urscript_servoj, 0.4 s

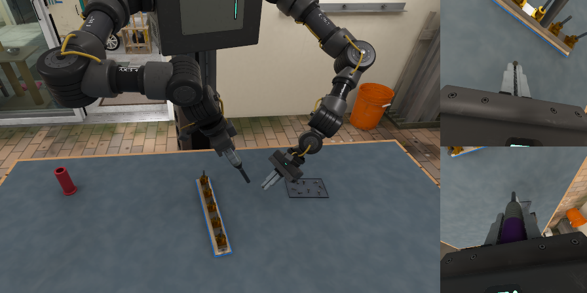R joints 74 29 -85 106 -65 -7 78, 480 -75 265, 0 43 -90, -99 11 6, 32. L joints 60 27 -106 79 -24 8 -120, 485 61 84, 0 -67 -75, -97 -18 16, 3. Torso joints 896. Camera 1005 -327 777, -71 29 -64, 37 93 1
servoj([1.2851, 0.5118, -1.4869, 1.8425, -1.1425, -0.1236, 1.3662]) # right
rq_move(182) # right
servoj([1.0433, 0.4640, -1.8542, 1.3842, -0.4194, 0.1354, -2.0896]) # left
rq_move(249) # left
set_torso([0.896])

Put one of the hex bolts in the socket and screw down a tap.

servoj([1.2858, 0.5128, -1.4860, 1.8448, -1.1425, -0.1231, 1.3676]) # right
rq_move(254) # right
servoj([1.0003, 0.4251, -1.8585, 1.3540, -0.2696, 0.2243, -2.3112]) # left
rq_move(255) # left
